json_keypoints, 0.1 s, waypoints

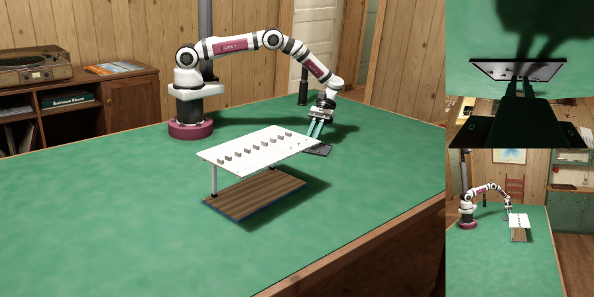R 371 256 18, 23 -67 -71, 95 32 0, 12. Camera 1231 -710 570, -75 52 -41, 57 82 0
{"arm": {"points": [343.1, 336.7, 102.9, 355.6, 251.1, 18.3, 386.1, 261.5, 18.3]}}

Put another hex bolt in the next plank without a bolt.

{"arm": {"points": [344.1, 336.5, 103.2, 356.7, 250.9, 18.5, 387.1, 261.4, 18.6]}}
